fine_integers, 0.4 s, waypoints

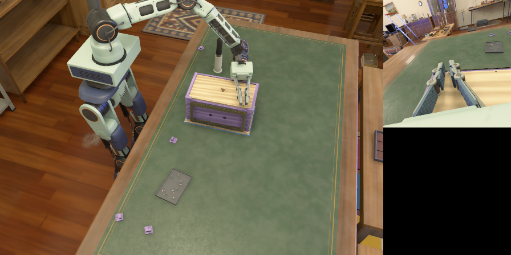R 632 42 944, 30 -92 -26, -95 -31 0, 13. Base. Camera 738 -1001 2000, -20 60 -77, 95 31 -1
63185,4247,94393,16610,-12095,12694,1335,0,0,0

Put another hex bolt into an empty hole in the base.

56440,-9145,95668,20581,-13331,8809,1335,-10,17,0
